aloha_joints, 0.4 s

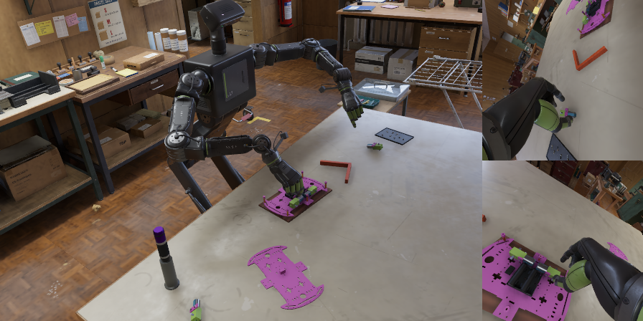R joints 58 54 -68 100 49 -59 58, 549 -244 846, -1 18 -98, 99 -10 -3, 19, tips 15 24 124, 15 71 125, 6 44 71, -10 40 64, -21 39 58. L joints 72 71 -84 104 84 -36 -27, 515 297 880, 27 10 -96, -59 80 -9, 22, tips 15 -21 124, 15 -72 126, 7 -43 74, -10 -41 66, -22 -39 59. Torso joints 392. Base. Camera 1262 -1291 1759, -58 63 -52, 77 63 -9
[1.254, 1.235, -1.467, 1.808, 1.464, -0.626, -0.469, 0.23, 0.015, -0.021, 0.124, 0.015, -0.072, 0.126, 0.007, -0.043, 0.074, -0.010, -0.041, 0.066, -0.022, -0.039, 0.059, 1.013, 0.948, -1.178, 1.739, 0.854, -1.031, 1.005, 0.20, 0.015, 0.024, 0.124, 0.015, 0.071, 0.125, 0.006, 0.044, 0.071, -0.010, 0.040, 0.064, -0.021, 0.039, 0.058, 0.392, 0.000, 0.000, 0.000]

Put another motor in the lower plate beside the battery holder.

[1.133, 1.131, -1.366, 1.523, 1.910, -0.655, -1.419, 0.23, 0.015, -0.021, 0.125, 0.015, -0.072, 0.126, 0.007, -0.043, 0.074, -0.010, -0.041, 0.066, -0.022, -0.040, 0.060, 1.049, 1.139, -1.153, 1.975, 0.992, -1.044, 0.757, 0.22, 0.015, 0.021, 0.124, 0.015, 0.072, 0.126, 0.006, 0.043, 0.074, -0.010, 0.040, 0.066, -0.021, 0.039, 0.060, 0.392, 0.000, 0.000, 0.000]
